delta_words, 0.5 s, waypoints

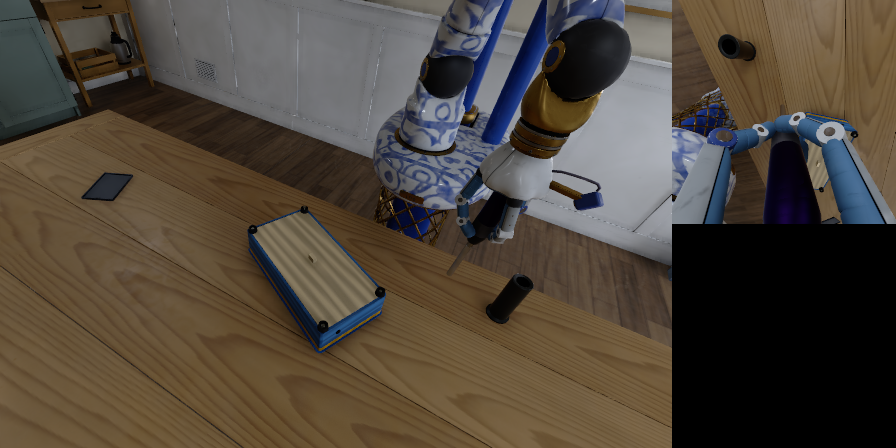R 264 330 365, -3 100 0, -95 -2 -32, 23, tips 0 -18 145, 15 -11 140, 0 22 140. Base. Camera 577, 6 68 73, 100 -9 0

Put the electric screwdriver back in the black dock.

R right 140 up 15 away 7 tipaway 0 close 15t500519490i478505490m510473487
